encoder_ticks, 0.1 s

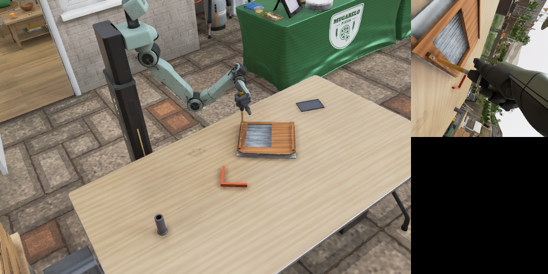R joints 29 28 104 -77 -104 -30, 368 -431 186, -88 -31 -36, 36 -93 -7, 0, tips 80 114 95, 28 39 86, 7 37 70, -15 36 61. Torso joints 483. Base. Camera -449 -1860 1331, 31 71 -63, 88 -47 -10
2383,2366,3227,1175,867,1711,0,80,114,95,28,39,86,7,37,70,-15,36,61,483,0,0,2048

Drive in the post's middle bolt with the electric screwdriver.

2382,2368,3227,1177,865,1712,1,79,114,95,28,39,83,6,39,69,-15,39,59,484,0,0,2048
